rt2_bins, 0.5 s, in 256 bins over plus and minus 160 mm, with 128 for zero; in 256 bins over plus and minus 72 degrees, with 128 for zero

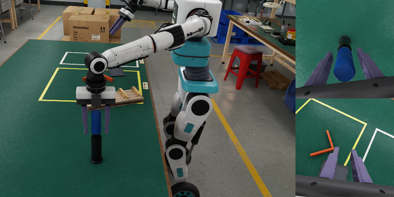R 503 -252 264, 58 27 -76, 42 -91 0, 30. L 456 665 141, 1 0 -100, -99 -17 -1, 62. Base. Camera 314 1519 724, -4 -89 -46, -100 0 7

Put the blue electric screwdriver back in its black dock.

0 128 128 128 128 128 128 196 127 129 168 128 128 128 131 128 128 128
